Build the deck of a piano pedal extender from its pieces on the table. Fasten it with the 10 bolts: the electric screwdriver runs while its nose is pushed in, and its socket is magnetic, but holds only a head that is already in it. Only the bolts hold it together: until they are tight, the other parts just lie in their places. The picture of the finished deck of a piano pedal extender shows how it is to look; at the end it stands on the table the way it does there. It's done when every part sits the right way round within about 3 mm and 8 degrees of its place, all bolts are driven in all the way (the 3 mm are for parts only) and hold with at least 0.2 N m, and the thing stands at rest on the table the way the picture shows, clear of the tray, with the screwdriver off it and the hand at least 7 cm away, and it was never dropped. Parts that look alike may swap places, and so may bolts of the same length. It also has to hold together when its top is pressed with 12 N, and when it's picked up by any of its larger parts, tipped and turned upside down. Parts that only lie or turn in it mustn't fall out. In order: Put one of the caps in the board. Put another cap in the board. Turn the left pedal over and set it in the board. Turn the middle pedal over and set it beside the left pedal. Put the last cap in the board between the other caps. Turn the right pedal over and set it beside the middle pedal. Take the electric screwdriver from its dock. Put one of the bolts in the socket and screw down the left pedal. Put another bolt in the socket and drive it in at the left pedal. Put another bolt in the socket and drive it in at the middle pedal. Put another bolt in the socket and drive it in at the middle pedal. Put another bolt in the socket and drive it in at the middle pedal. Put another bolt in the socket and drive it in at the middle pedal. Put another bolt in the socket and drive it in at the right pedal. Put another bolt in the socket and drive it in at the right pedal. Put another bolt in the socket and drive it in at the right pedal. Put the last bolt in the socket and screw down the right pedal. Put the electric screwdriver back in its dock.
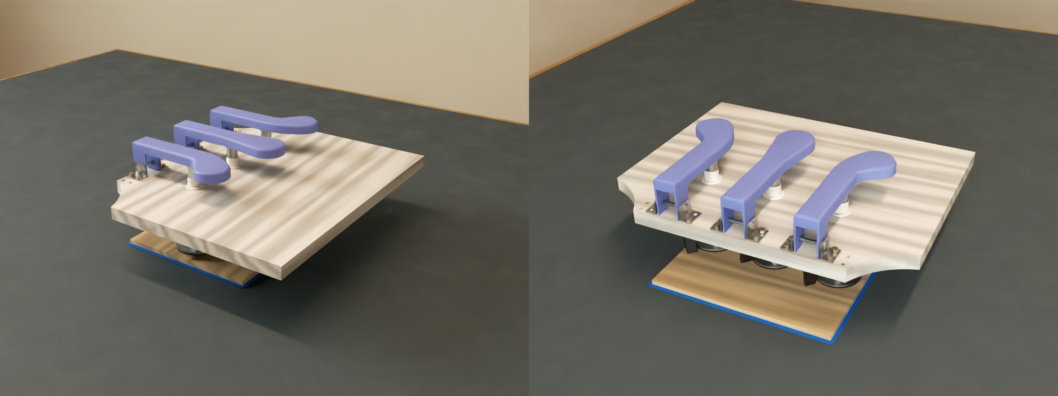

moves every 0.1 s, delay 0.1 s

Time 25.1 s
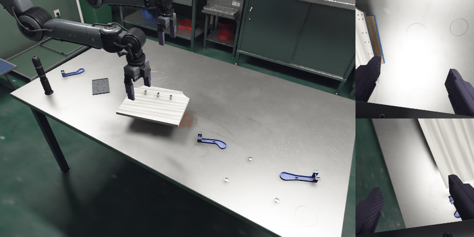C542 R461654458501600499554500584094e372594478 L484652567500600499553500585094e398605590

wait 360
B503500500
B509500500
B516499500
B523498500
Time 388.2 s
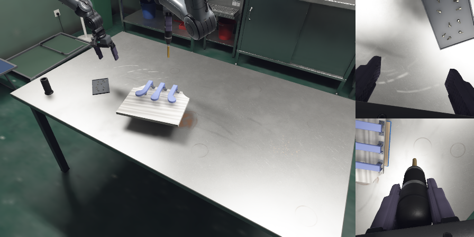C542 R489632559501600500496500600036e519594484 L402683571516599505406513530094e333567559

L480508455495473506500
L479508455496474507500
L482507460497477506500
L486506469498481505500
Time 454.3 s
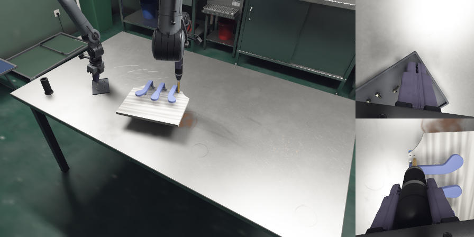C542 R499661523497600501484500401036e491590434 L375720575479597510548501588001e361582562

R499500501 L513469498502497494500
R500500500 L528471494503494487500
R501500500 L540476491504491482500
L545481490504490479500
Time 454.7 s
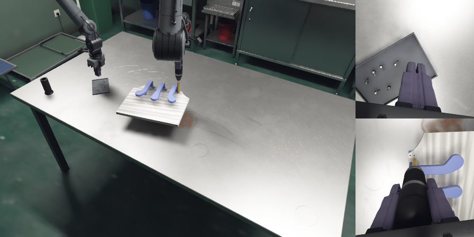C542 R499661523498600501485500401036e492590434 L383708574491599513541492591001e351575566

R500500500 L548484490503490477500e486495496
R501501500 L549483491502490477500
R500503500 L550483490501490476500
R501504500 L549483489500490476500
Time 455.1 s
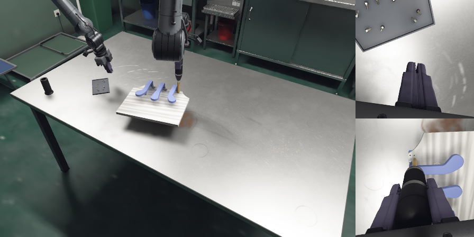C542 R499662523497600500484500401036e491591434 L406700568525595518519477596001e344573563

R500505499 L548482490499490476500
R500505500 L548481490498491476500e501508490
L548480490497491476500
R500504500 L548480489496491476500
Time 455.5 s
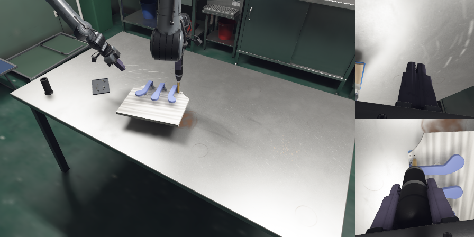C542 R499662523498600500485500401036e491591434 L427693563554582521496478597001e344577558

L548479489496493476500
R500504499 L547479489495493477500e513514488
R499504499 L546480489494494477500
L545482490494495477500
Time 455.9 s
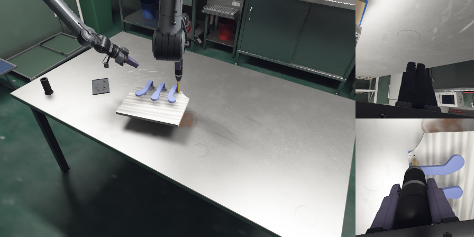C542 R499662523497600500485500401036e492591434 L446685559574563522481488597001e347581554

R500505499 L540490494495497483500
L535499499496498490500
L529506504498499495500
L523510505
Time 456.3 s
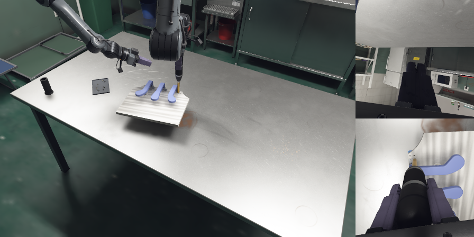C542 R499663523497600500485500401036e491591434 L465683557586546522475500597001e360589547

R500505499 L514508504
hold
hold
hold
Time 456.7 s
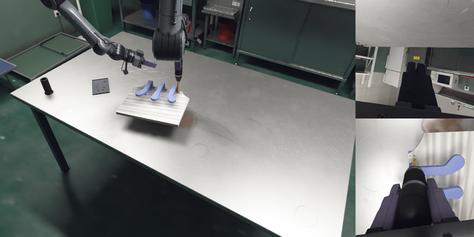C542 R499663523497600500485500401036e492591434 L468685558586546522475500597001e364591546

hold
hold
hold
hold
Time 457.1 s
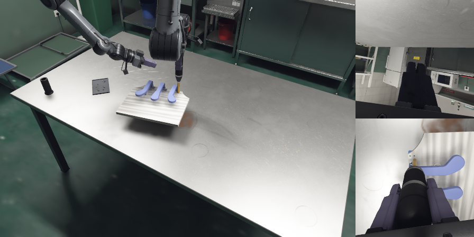C542 R499663523498600500484500401036e492591434 L468685558586547522475500597001e364591546

hold
hold
hold
hold
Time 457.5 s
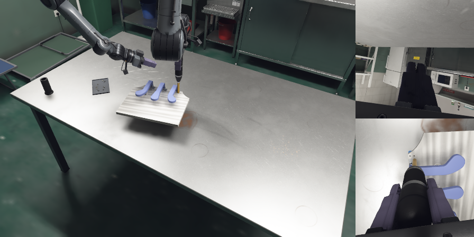C542 R499663523497600500485500401036e490591434 L468685558586547522475500597001e364591546

hold
hold
hold
R500503500500501499500
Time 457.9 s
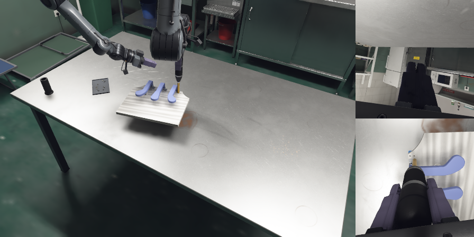C542 R499663523498600500484500401036e491591434 L468685558586547522475500597001e364591546

hold
hold
hold
hold
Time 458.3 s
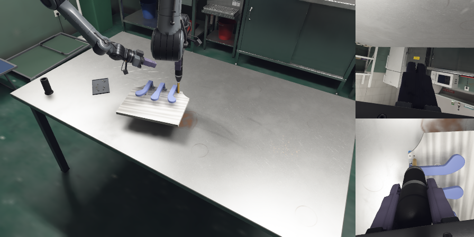C542 R499663523497600500485500401036e491591435 L468685558586547522475500597001e364591546

R500503499
hold
hold
hold
